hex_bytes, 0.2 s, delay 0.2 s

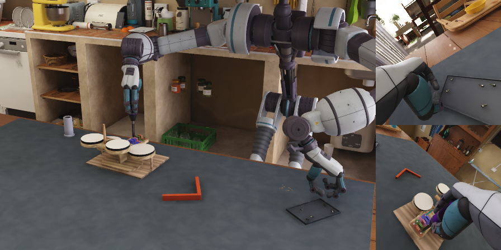R -217 584 1672, 0 100 -3, -10 -3 -99, 25, tips 22 36 153, 33 79 154, 9 82 153. L 465 760 1282, 1 100 -4, -93 3 36, 0, tips 24 -45 133, 27 -72 136, 9 -54 93. Base. Camera 1547, 0 37 93, 100 0 0

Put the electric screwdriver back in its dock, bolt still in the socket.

809810800800800800EAE800800800800800800800800800800800800800800800FFF800800800800800800800800800800800800
